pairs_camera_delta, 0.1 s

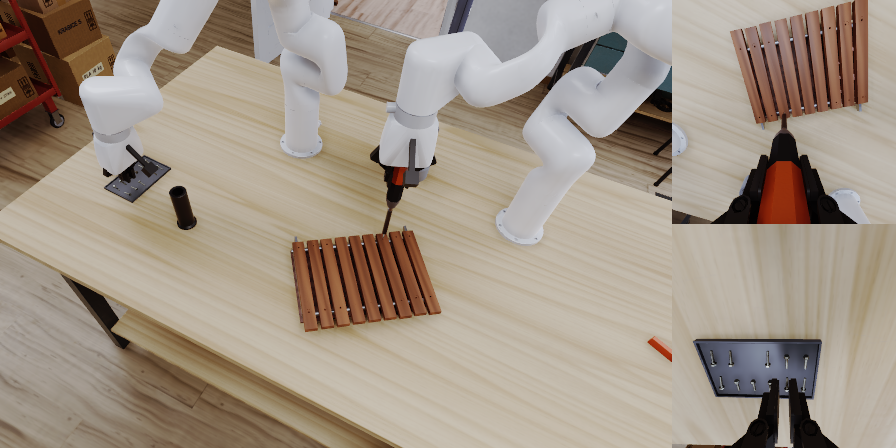R -535 -133 1115, -20 52 83, -48 69 -54, 9. L 130 -101 901, -7 62 78, -100 -6 -4, 30. Camera 887, 8 -62 -78

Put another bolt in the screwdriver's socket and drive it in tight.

R: rotation rx=+0.1 ry=+0.0 rz=+0.0 grip=+1 | L: position x=+1 y=-2 z=-1 rotation rx=-0.1 ry=+0.0 rz=+0.0 grip=-30
